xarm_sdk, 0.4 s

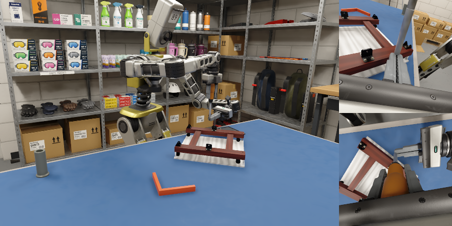R 390 65 231, 0 0 -100, 25 97 0, 35. L 391 76 100, -26 -94 -22, -96 26 0, 2. Base. Camera 1036 -1170 507, -58 77 -26, 80 60 1
right.set_servo_cartesian([389.6, 64.9, 230.8, 179.8, -0.3, 165.2])
right.set_gripper_position(267)
left.set_servo_cartesian([391.2, 76.2, 100.0, 179.1, -77.2, -104.4])
left.set_gripper_position(13)
base.move(0.0, 0.0, 0.0)

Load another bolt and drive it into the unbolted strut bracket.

right.set_servo_cartesian([389.6, 64.9, 232.8, 179.8, 0.0, 165.1])
right.set_gripper_position(2)
left.set_servo_cartesian([391.4, 76.1, 101.9, 179.3, -77.6, -104.4])
left.set_gripper_position(0)
